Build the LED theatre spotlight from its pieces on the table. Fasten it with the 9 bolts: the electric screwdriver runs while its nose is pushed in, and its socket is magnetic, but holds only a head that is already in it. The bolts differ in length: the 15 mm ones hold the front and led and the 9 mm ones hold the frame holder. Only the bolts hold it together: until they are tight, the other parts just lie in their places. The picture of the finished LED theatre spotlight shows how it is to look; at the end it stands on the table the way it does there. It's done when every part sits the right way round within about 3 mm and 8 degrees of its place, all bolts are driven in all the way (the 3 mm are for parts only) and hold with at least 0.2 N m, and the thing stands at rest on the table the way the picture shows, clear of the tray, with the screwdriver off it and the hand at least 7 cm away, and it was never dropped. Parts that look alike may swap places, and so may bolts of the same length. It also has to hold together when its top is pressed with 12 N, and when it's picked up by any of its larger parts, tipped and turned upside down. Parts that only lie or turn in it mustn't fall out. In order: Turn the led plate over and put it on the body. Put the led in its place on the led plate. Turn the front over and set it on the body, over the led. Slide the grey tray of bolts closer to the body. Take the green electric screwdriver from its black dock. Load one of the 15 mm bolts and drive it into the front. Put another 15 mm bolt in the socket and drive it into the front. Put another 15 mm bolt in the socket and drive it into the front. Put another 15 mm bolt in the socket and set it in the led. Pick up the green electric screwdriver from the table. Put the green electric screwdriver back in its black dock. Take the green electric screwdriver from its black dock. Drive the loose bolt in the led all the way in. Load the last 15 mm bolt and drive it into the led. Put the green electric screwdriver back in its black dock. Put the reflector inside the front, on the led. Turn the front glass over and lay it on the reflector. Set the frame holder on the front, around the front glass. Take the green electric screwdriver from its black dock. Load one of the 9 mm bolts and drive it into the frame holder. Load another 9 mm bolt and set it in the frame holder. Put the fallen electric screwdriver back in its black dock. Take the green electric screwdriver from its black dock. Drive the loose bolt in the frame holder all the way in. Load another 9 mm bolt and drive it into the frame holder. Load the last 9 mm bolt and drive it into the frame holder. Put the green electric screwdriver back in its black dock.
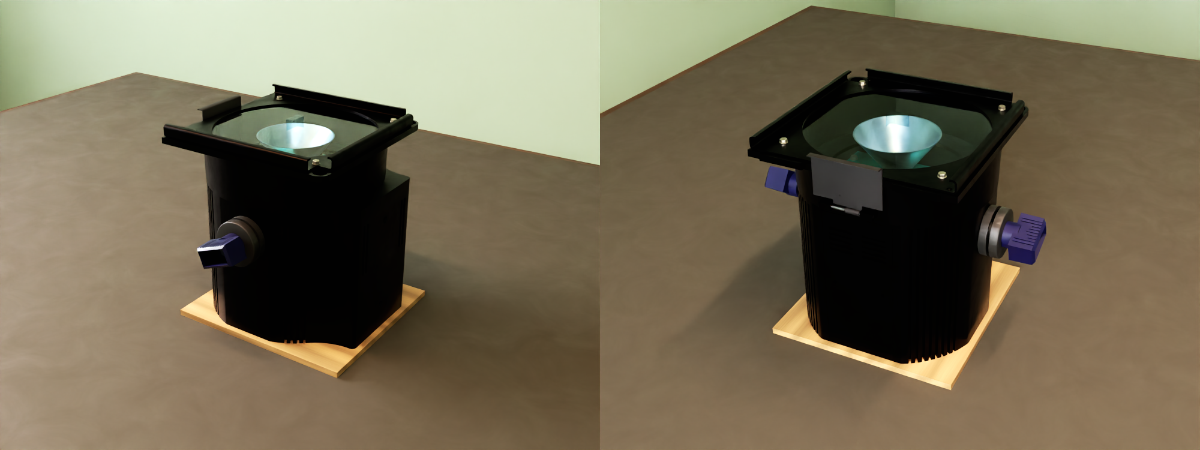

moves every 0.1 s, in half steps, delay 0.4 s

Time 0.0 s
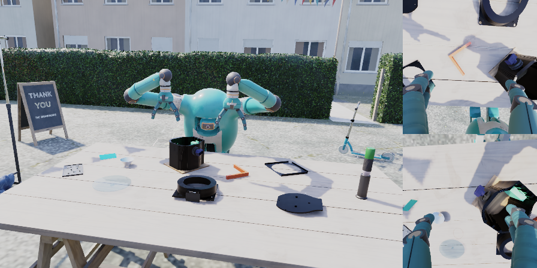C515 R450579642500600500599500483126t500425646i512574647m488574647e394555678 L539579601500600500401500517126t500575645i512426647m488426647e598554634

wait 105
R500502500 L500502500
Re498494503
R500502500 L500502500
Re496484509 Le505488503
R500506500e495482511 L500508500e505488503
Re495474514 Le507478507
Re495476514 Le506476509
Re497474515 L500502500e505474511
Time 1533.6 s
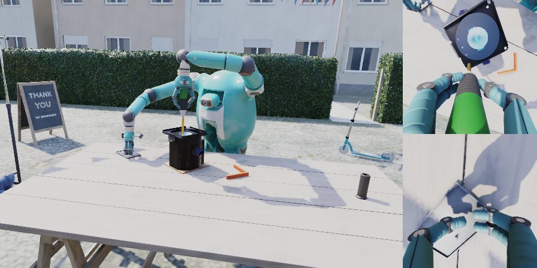C515 R395640655500600500498500400010t500486630i512513631m488513630e414560724 L478555600500600498598500518025t500522644i512481646m488477645e552504600

hold
hold
hold
hold
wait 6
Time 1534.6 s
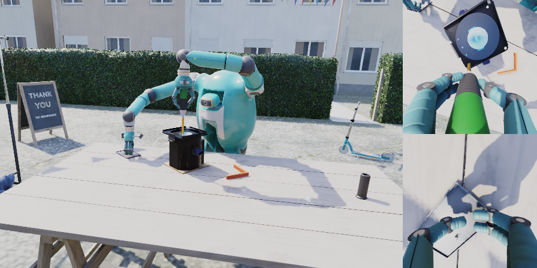C515 R395640655500600500498500400010t500486630i512513631m488513630e414560724 L478555600500600498598500518025t500522644i512481646m488477645e552504600

hold
hold
hold
hold
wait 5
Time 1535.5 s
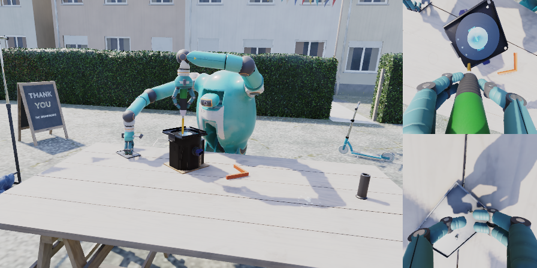C515 R395640655500600500498500400010t500486630i512513631m488513630e414560724 L478555600500600498598500518025t500522644i512481646m488477645e552504600

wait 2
R501504498500498500500 L502500501
R501512498500496500500 L503506500
R501516498500496500500 L503508500
R501514498
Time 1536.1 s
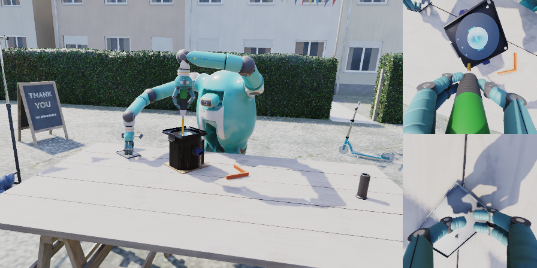C515 R395640655500600500498500400010t500486630i512513631m488513630e414560724 L478555600500600498598500518025t500522644i512481646m488477645e552504600

R501508498500498500500 L500502503
R500508500t500502500i500499500m500499500 L500502503
Rt500502499 L499504502
R502506501t500504498i500498500m500498499 L498504499
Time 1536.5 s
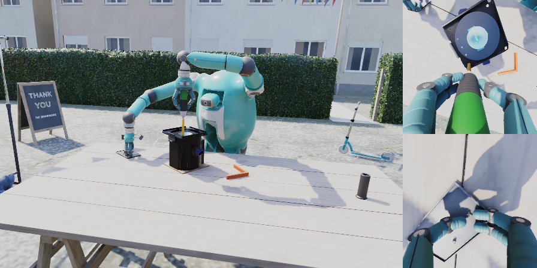C515 R395643655500600500501500400010t500486630i512513631m488513630e414562723 L478556600500600498598500518025t500522644i512481646m488477645e553505600

Rt500505497i500497499m500497498 L498506499
Rm500497498
R500500500500500500500t500503499i500498500m500497499 L500498500
hold
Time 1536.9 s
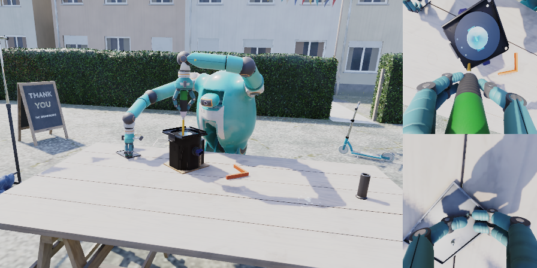C515 R395644654500600500501500400007t500487629i512511630m488512630e415562723 L478557600500600498598500518025t500522644i512481646m488477645e553505600

Rt500501500i500499501m500498500
Rt500501500i500499500m500498500
Ri500498500
Ri500499500
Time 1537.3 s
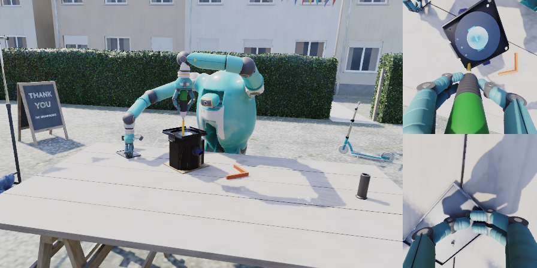C515 R395644654500600499501499400000t500492627i512508628m488509629e415562723 L478557600500600498598500518025t500522644i512481646m488477645e552506600

Rt500497502i500502502m500503502
hold
Rt500496502i500503502
hold
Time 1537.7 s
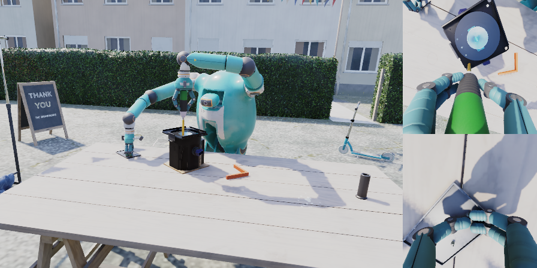C515 R395644654500600499501499400000t500493627i512508629m488507629e415562723 L478557600500600498598500518025t500522644i512481646m488477645e552506600

Ri500503502
hold
Ri500504502
hold
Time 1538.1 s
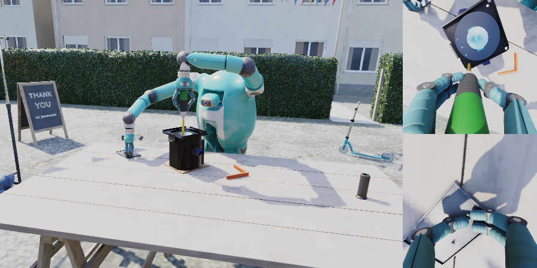C515 R395644654500600500501500400003t500489629i512508630m488510630e415562723 L478557600500600498598500518025t500522644i512481646m488477645e552506600

hold
hold
hold
Ri500504502
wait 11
Rt500505500i500496501m500495500 L500498500
Ri500496500 L500496500499500502500
Rt500505500i500495500m500495500 L500494500
R500502500t500500499i500499500m500499500 L498494499
Rt500502498i500498499m500498499
Rt500504497i500497498m500497498
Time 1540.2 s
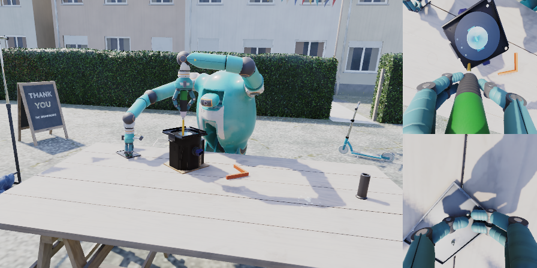C515 R395643654500600499501499400001t500491629i512509631m488508631e415562723 L478557600500600498598500518025t500522644i512481646m488477645e553505600

Rm500496498 L500500500
Rt500503499m500498499 L500502500
Rt500501500i500499500 L500504500
L500504500
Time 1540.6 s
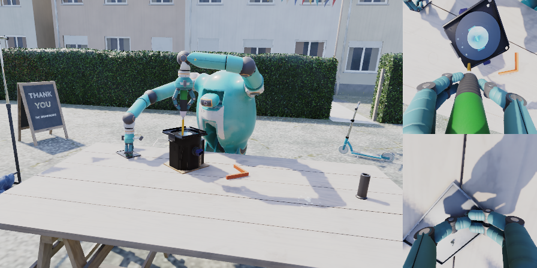C515 R395644654500600499501499400000t500493628i512506630m488505630e415562723 L478556600500600498598501518025t500522644i512481646m488477645e553505600

L500504500
hold
hold
hold
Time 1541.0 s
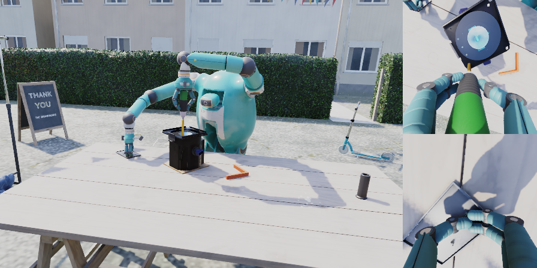C515 R395644654500600499501499400000t500495628i512505629m488504630e415562723 L478557600500600498598501518025t500522644i512481646m488477645e553506600

hold
R498496499
hold
R497496498499500502500
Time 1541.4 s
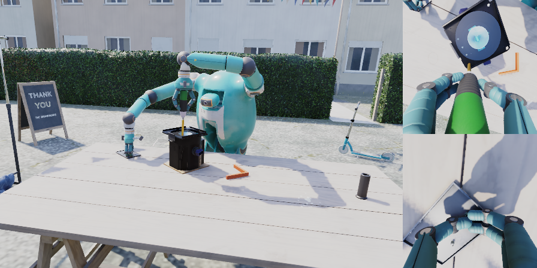C515 R395644654500600500501500400000t500495628i512505630m488504630e415562723 L478557600499600498598501518025t500522644i512481646m488477645e553506600

hold
R500500500
hold
hold
